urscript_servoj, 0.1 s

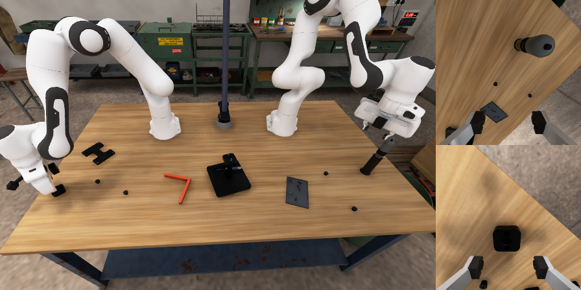R joints -52 30 5 121 -6 29 -170, 458 -778 64, 0 -1 -100, -79 -62 1, 65. L joints 5 -24 -38 150 -20 49 -74, 409 583 264, 3 2 -100, 83 55 4, 60. Camera 991 -105 770, -72 5 -69, 6 100 1
servoj([-0.9079, 0.5263, 0.0939, 2.1082, -0.1027, 0.5079, -2.9667]) # right
rq_move(49) # right
servoj([0.0920, -0.4123, -0.6652, 2.6139, -0.3433, 0.8476, -1.2983]) # left
rq_move(63) # left

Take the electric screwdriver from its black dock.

servoj([-0.9087, 0.5266, 0.0945, 2.1079, -0.1019, 0.5083, -2.9676]) # right
servoj([0.0613, -0.2921, -0.7211, 2.5125, -0.2648, 0.8487, -1.2011]) # left
